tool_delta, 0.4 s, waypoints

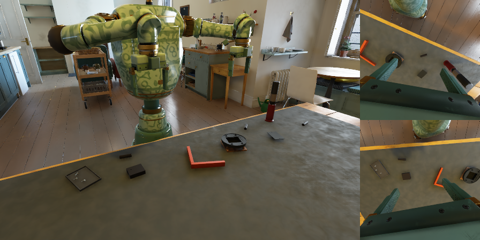R -105 199 707, 0 100 0, 81 0 59, 110. L 285 199 994, 0 100 0, 81 0 59, 110. Base. Camera 1252, 0 41 91, 100 1 0

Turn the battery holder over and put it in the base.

R500500500 L500500500 B541535467
